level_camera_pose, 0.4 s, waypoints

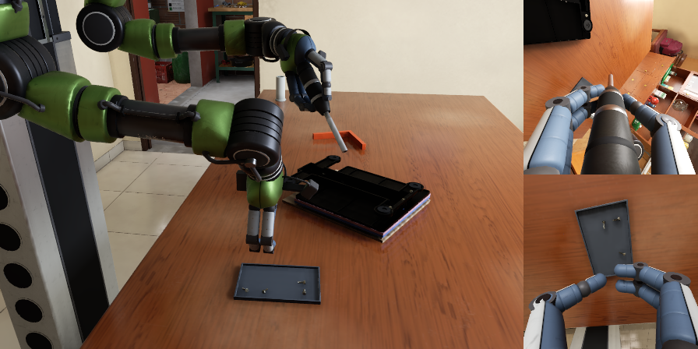R 0 424 626, 0 100 0, -19 0 -98, 10, tips 0 -14 129, 12 13 130, -12 13 130. L 109 232 830, 35 67 -66, 47 -73 -49, 20, tips 0 21 145, 12 -17 146, -12 -15 145. Base. Camera 511, -1 42 91, 100 2 0
R500606406500600500481500402010t500500500i500500500m500500500 L527558457535567434547427451020t500500500i500500500m500500500 B500500500

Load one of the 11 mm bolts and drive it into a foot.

R500608406500600500480500402010 L527558458535567435547427451005t500468484i500527487m500524488
